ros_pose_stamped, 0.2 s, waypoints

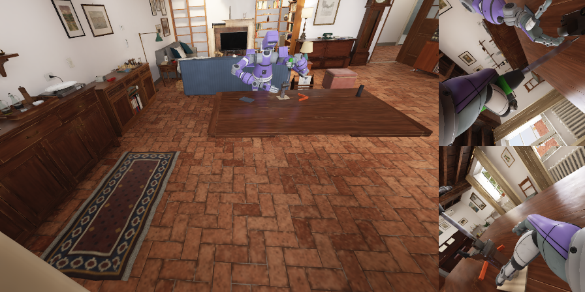R 550 63 878, -19 95 -26, 98 20 0, 96, tips 15 -12 123, 21 106 124, 4 106 125, -13 106 121. L 605 174 1100, 99 -2 -12, 3 99 10, 0, tips 14 -39 123, 18 -47 124, 7 -40 76, -10 -39 73. Base. Camera 2536 -363 1571, -80 -9 -59, -7 100 -5
right_pose: {position: {x: 0.5498, y: 0.0634, z: 0.8783}, orientation: {x: -0.503, y: -0.614, z: -0.386, w: 0.470}}
right_gripper: {position: 0.0960}
right_thumb: {thumb_x: 0.0150, thumb_y: -0.0122, thumb_z: 0.1230}
right_index: {index_x: 0.0207, index_y: 0.1056, index_z: 0.1242}
right_middle: {middle_x: 0.0038, middle_y: 0.1063, middle_z: 0.1250}
right_ring: {ring_x: -0.0125, ring_y: 0.1063, ring_z: 0.1215}
left_pose: {position: {x: 0.6049, y: 0.1736, z: 1.1000}, orientation: {x: 0.042, y: 0.747, z: 0.027, w: 0.663}}
left_gripper: {position: 0.0000}
left_thumb: {thumb_x: 0.0140, thumb_y: -0.0391, thumb_z: 0.1229}
left_index: {index_x: 0.0175, index_y: -0.0470, index_z: 0.1243}
left_middle: {middle_x: 0.0067, middle_y: -0.0401, middle_z: 0.0756}
left_ring: {ring_x: -0.0097, ring_y: -0.0390, ring_z: 0.0728}
base: {forward: 0.0000, left: 0.0000, turn_left: 0.000}

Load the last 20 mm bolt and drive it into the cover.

right_pose: {position: {x: 0.5462, y: 0.0781, z: 0.8738}, orientation: {x: -0.503, y: -0.614, z: -0.386, w: 0.470}}
right_gripper: {position: 0.0845}
right_thumb: {thumb_x: 0.0150, thumb_y: -0.0013, thumb_z: 0.1241}
right_index: {index_x: 0.0206, index_y: 0.0947, index_z: 0.1254}
right_middle: {middle_x: 0.0038, middle_y: 0.0944, middle_z: 0.1250}
right_ring: {ring_x: -0.0125, ring_y: 0.0950, ring_z: 0.1215}
left_pose: {position: {x: 0.6046, y: 0.1736, z: 1.1005}, orientation: {x: 0.042, y: 0.749, z: 0.026, w: 0.661}}
left_thumb: {thumb_x: 0.0228, thumb_y: -0.0651, thumb_z: 0.1119}
left_index: {index_x: 0.0225, index_y: -0.0216, index_z: 0.1103}
left_middle: {middle_x: 0.0069, middle_y: -0.0409, middle_z: 0.0709}
left_ring: {ring_x: -0.0097, ring_y: -0.0405, ring_z: 0.0660}
base: {forward: 0.0000, left: -0.0001, turn_left: 0.000}
